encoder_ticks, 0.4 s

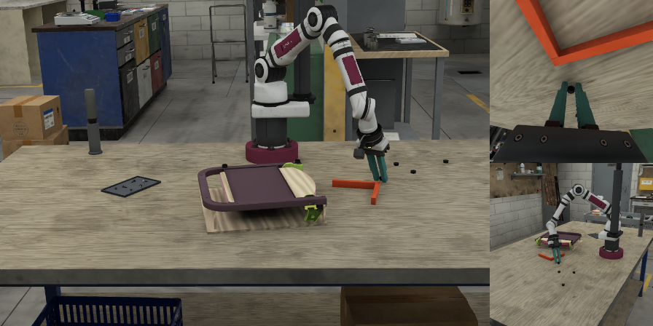R joints -37 50 99 22 52 -149, 253 314 14, -34 25 -91, -59 -81 0, 15. Camera 2108 45 635, -95 -6 -29, -5 100 -3
1626,2620,3170,2296,2638,352,15

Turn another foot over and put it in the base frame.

1622,2594,3173,2264,2645,391,12
